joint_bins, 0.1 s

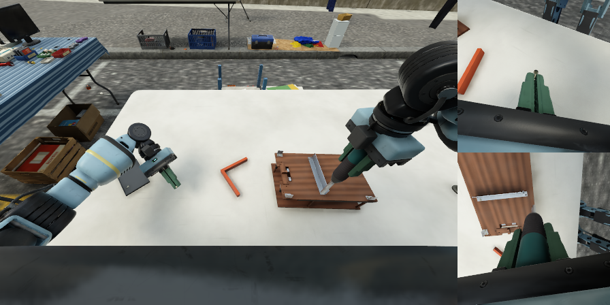R joints 98 62 -63 127 -85 107 -31, 377 -285 283, -1 -2 -100, -99 -10 1, 33. L joints 65 33 -49 71 106 -105 54, 428 184 85, -60 -59 -54, -51 80 -31, 2. Torso joints 453. Base. Camera 161 0 601, 62 0 -78, 0 -100 0

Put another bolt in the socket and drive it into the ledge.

130 114 121 127 127 126 138 0 123 121 127 123 138 128 144 7 131 128 128 128
